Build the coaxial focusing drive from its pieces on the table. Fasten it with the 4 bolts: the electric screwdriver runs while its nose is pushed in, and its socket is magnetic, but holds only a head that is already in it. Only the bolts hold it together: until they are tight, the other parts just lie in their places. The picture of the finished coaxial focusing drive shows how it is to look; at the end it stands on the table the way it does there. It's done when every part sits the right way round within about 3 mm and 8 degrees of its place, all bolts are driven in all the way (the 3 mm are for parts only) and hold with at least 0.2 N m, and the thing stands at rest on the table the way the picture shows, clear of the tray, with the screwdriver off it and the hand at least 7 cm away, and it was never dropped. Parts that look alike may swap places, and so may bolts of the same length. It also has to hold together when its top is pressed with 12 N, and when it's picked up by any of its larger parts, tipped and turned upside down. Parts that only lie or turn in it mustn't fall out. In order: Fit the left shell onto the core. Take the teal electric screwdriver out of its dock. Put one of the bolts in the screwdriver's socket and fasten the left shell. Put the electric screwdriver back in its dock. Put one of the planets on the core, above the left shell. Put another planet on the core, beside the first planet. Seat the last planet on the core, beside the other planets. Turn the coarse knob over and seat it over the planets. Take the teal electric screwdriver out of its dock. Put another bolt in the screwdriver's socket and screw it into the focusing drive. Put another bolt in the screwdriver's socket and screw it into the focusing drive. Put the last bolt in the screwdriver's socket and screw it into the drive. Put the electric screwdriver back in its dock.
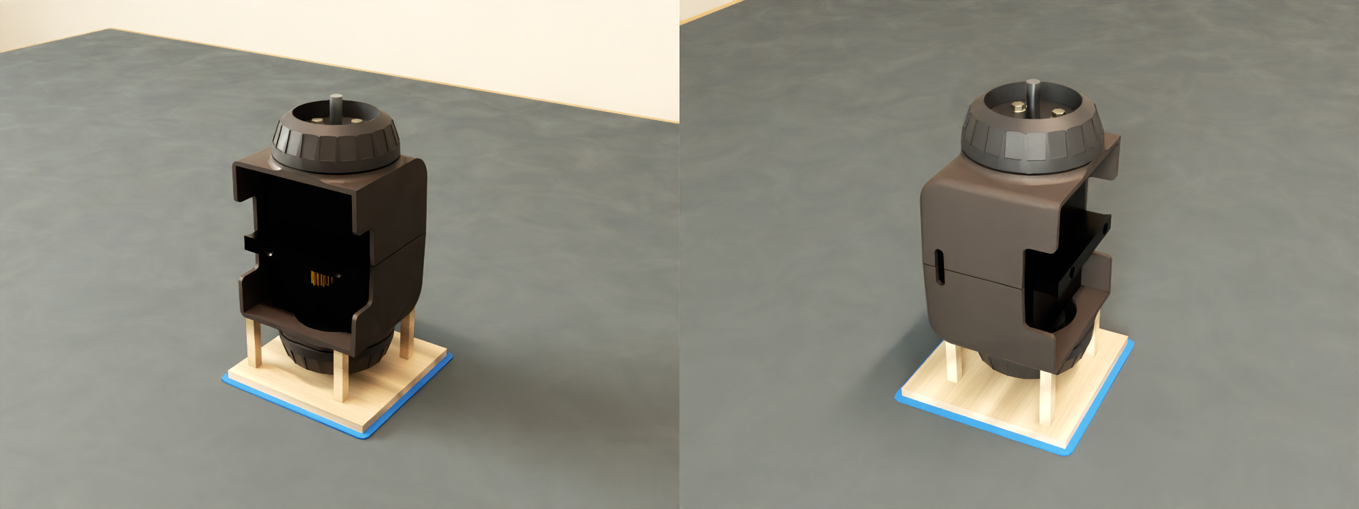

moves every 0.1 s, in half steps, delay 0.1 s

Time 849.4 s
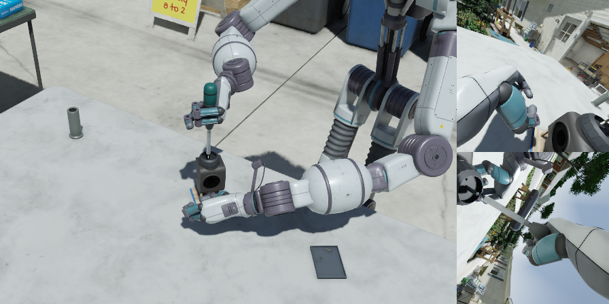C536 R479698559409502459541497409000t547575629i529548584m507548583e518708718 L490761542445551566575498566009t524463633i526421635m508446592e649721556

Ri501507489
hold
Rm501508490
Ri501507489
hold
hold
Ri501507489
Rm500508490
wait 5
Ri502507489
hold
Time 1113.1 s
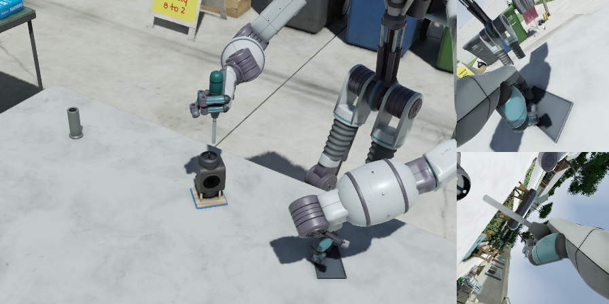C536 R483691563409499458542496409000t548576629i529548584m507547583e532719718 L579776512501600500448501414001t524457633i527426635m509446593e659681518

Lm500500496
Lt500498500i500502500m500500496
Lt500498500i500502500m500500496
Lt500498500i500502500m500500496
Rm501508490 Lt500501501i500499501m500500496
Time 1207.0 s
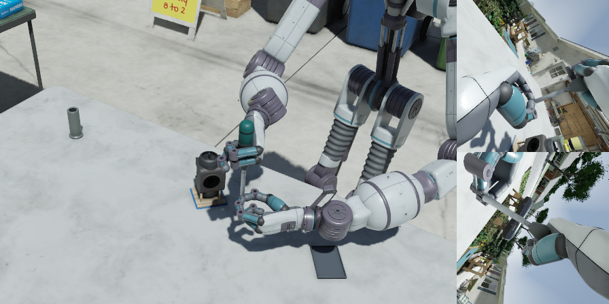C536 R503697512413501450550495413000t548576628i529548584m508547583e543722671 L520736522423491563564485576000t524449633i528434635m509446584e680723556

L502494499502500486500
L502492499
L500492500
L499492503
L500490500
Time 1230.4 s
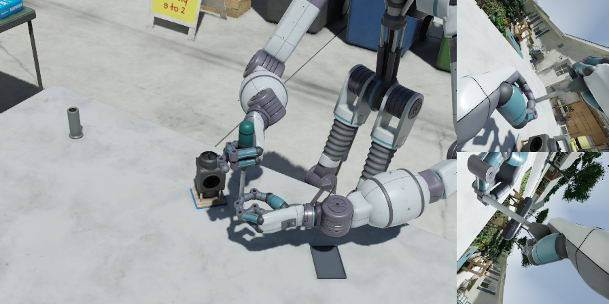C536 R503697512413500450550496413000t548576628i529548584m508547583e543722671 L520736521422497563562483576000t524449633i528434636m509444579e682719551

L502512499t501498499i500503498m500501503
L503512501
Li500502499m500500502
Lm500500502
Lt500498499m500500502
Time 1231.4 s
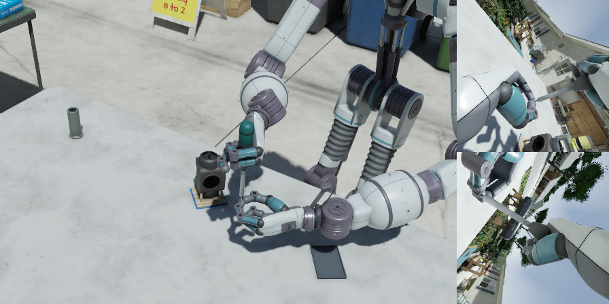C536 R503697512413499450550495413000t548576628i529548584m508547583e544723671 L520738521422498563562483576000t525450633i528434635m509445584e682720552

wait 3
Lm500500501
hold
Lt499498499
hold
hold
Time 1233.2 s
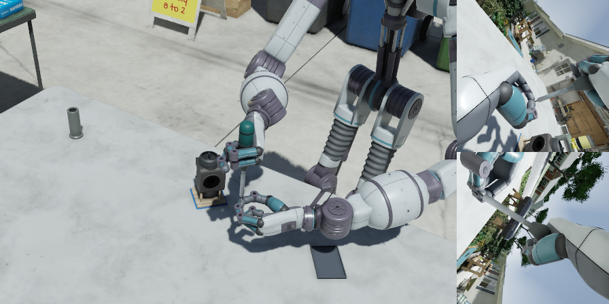C536 R503697512413499450550495413000t548576628i529548584m508547583e544723671 L520738521422498563562483576000t524450633i528434635m509445585e682720552

hold
Lt500498499
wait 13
Lt501498499
hold
hold
hold
Rm500507489
hold
hold
hold
hold
hold
hold
hold
hold
L500500500t500499500i500501500
Lt499500500i500501500
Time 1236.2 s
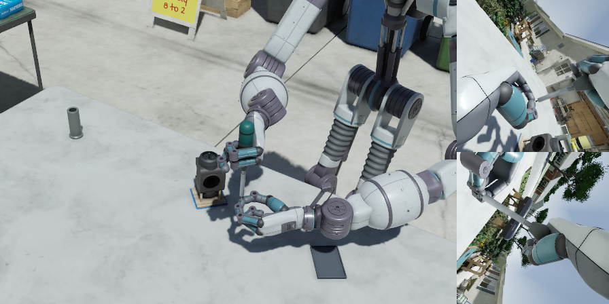C536 R503697512413500450550495413000t548576628i529548584m508547583e544722671 L520738521422498563562483576000t524450633i528434635m509445585e682720552

Rm500508490 Lt500501500i500499500
hold
Lt501502500i500498500
Lt500502500i500498500
Ri501507488 Lt500505500i499494500m500500503
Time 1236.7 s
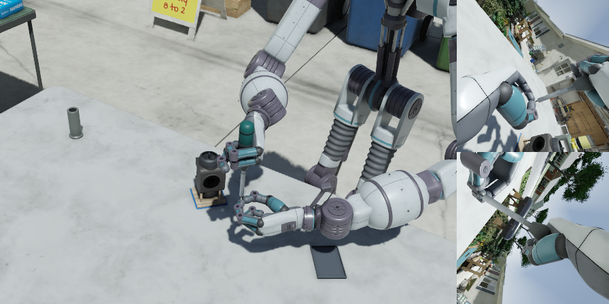C536 R503697512413499450550495413000t548576628i529548584m508547583e544722671 L520739521422498563562483576000t525452634i528433635m509445585e682720552

Lt500508500i499491500m500500505
Lt500509500i499491500m500500506
Li499494500
hold
Lm500500501
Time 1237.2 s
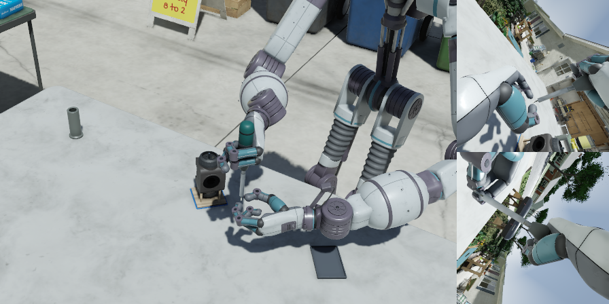C536 R503697512413499450550495413000t548576628i529548584m508547583e544722671 L520739521422498563562483576007t524461633i526422635m509445592e682720552

hold
hold
hold
hold
hold
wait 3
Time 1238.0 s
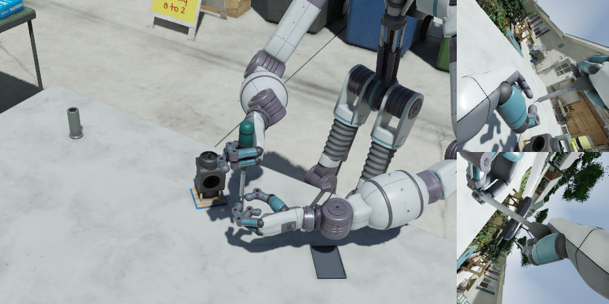C536 R503697512413499450550495413000t548576628i529548584m508547583e544722671 L520739521422498563562483576008t524462634i526421635m509445592e682720552

hold
hold
hold
hold
hold
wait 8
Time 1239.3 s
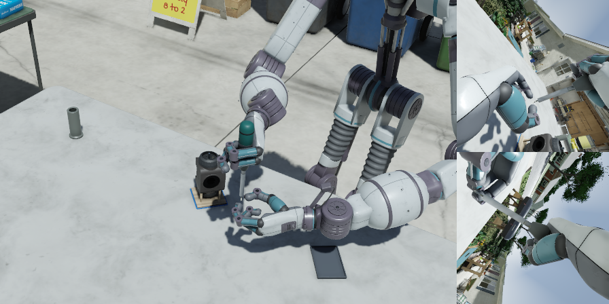C536 R503697512413499450550495413000t548576628i529548584m508547583e544722671 L520739521422498563562483576008t524462634i526421635m509445592e682720552

hold
hold
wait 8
Ri501507489
hold
hold
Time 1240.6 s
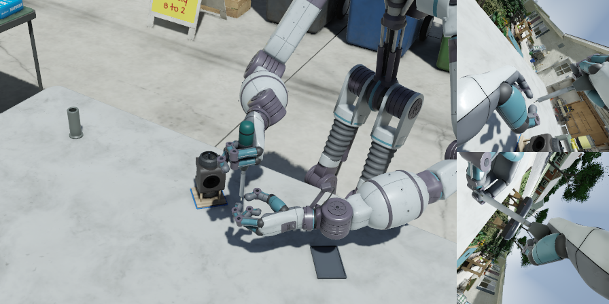C536 R503697512413499450550495413000t548576628i529548584m508547583e544722671 L520739521422498563562483576008t524462634i526421635m509445592e682720552

hold
hold
hold
hold
hold
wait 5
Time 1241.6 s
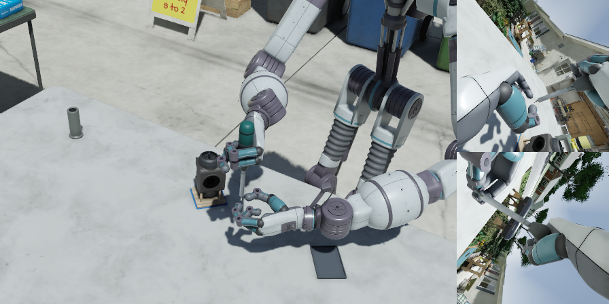C536 R503697512413499450550495413000t548576628i529548584m508547583e544722671 L520739521422498563562483576008t524462634i526421635m509445592e682720552

Rm501507489
hold
hold
hold
Rm500508489
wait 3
R500494500 L504502498
R501476502 L518508487
R500456509m500508490 L531514477498500501500
R487456535501502497500 L520518477489502501500
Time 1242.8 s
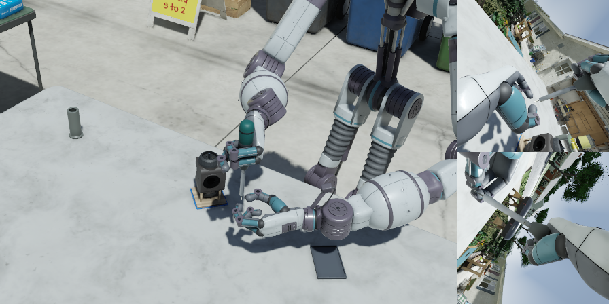C536 R503695512413499450550496413000t548576628i529548584m508547583e543722671 L521739520422498563563483576008t524462634i526421635m509445592e682720553

R471470566501504497500 L495520494479506499500
R458490590501506497500 L459516517471510498500
R453494597 L434508538464512499500e443498491
R449498594500504500500 L420504546462512498500
R447500591500506500500m499508489 L421506543463510497500
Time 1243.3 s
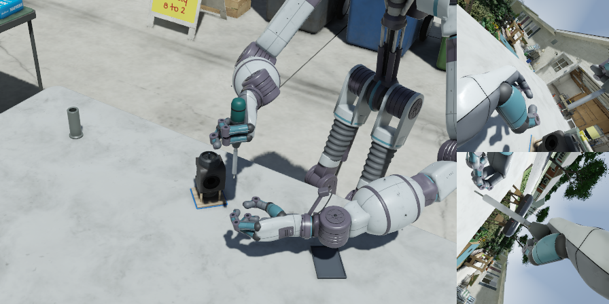C536 R496689528412500453547495412000t548576628i529548584m508547583e535721685 L518744521426510567567497574008t524462634i526421635m509445592e676721553

R452500586 L424510540463510497500
R454496586501506497500i501507488 L424506540462512500500
R454494586499506498500 L422504541462512498500e430488493
R455500583499506498500 L422506545463510497500
R465512576502504499500 L423506547463510497500
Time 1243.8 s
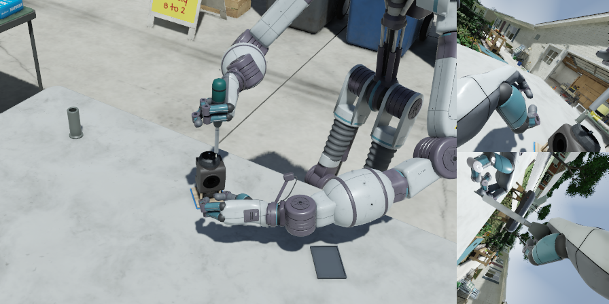C536 R484689550410499456544495410000t548576628i529548584m507547583e531719706 L498747532433533567574520564008t524462634i526421635m509445592e658720553

R472518564502504499500m500508490 L424506549464510499500e432484496
R485532540 L435504539469508499500
R494538516 L452506529477506498500
R503532501 L475504514487504500500
R504522498
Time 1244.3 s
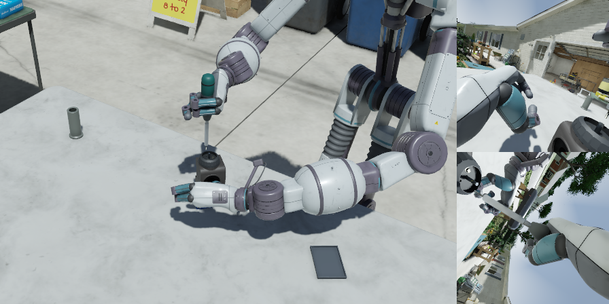C536 R478695564409499458542496409000t548576628i529548584m507547583e533719719 L481749542439551561579535550008t524462634i526421635m509445592e642716552

R502510499m500507489 L502500499500500500500
R501504502
hold
Ri502507489m501508490
hold
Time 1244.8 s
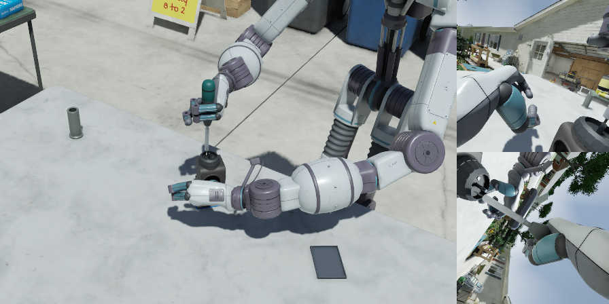C536 R478698564409499458542496409000t548576628i529548584m507547583e535721719 L480749542439552560579536549008t524462634i526421635m509445592e641716552

hold
hold
L501500502
hold
Rm500508489
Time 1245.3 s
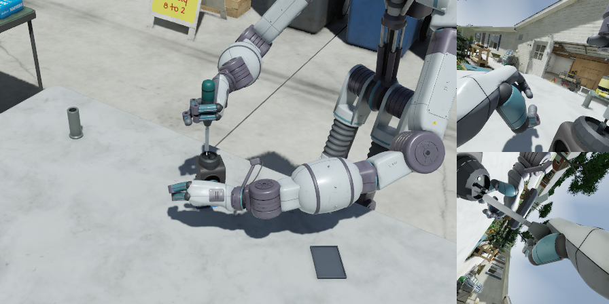C536 R478698564409499458542496409000t548576628i530548584m508547583e535721719 L480750543439552560579536549008t524462634i526421635m509445592e641716553

Ri501507489
Rm499508490
hold
hold
hold
hold
Ri501507488
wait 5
Rm500507489
hold
hold
hold
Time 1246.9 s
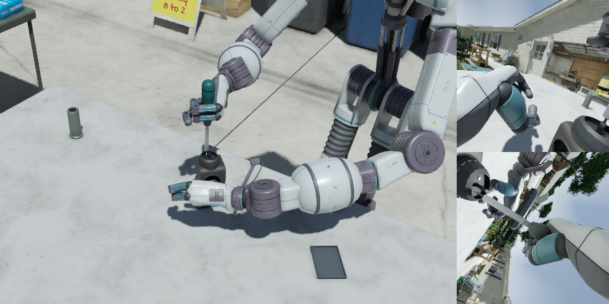C536 R478698564409499458542496409000t548576628i529548584m507547583e535721719 L480750543439552560579536549008t524462634i526421635m509445592e641716553

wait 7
Ri501507489m501508490
hold
hold
Rm500508490
hold
hold
hold
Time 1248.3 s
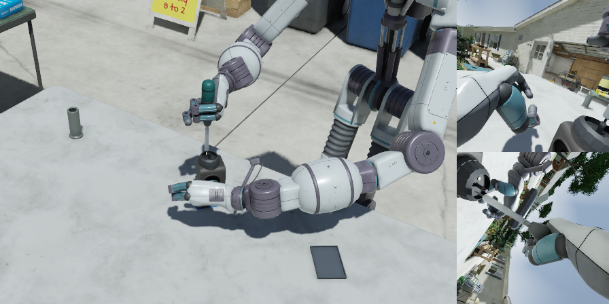C536 R478698564409499458542496409000t548576628i529548584m508547583e535721719 L480750543439552560579536549008t524462634i526421635m509445592e641716553

hold
Ri500507489
hold
hold
hold
Rm500508490
Ri501507489
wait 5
Rm500507489
hold
Ri501507489
hold
hold
hold
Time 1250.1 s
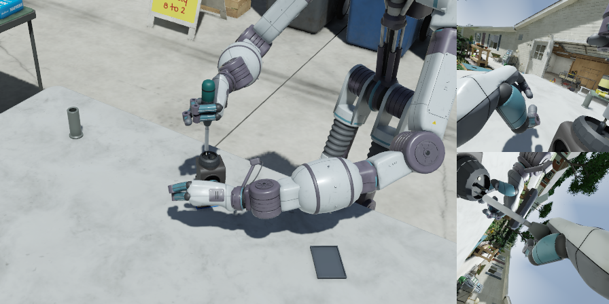C536 R478698564409499458542496409000t548576628i529548584m508547583e535721719 L480750543439552560579536549008t524462634i526421635m509445592e641716553

Ri502507489
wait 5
Ri501507489
hold
hold
hold
Rm499508490
hold
hold
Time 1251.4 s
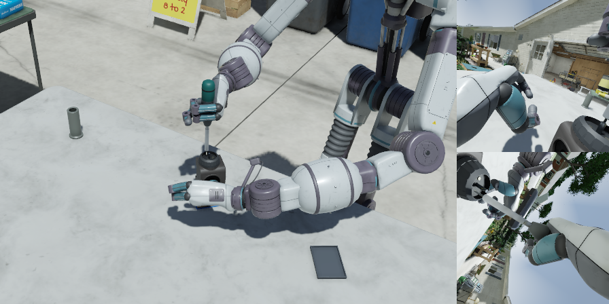C536 R478698564409499458542496409000t548576628i530548584m507547583e535721719 L480750543439552560579536549008t524462634i526421635m509445592e641716553

Rm500508490
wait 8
Ri501507489
hold
hold
hold
Rm500508490
hold
hold
hold
hold
Rm501507489
hold
hold
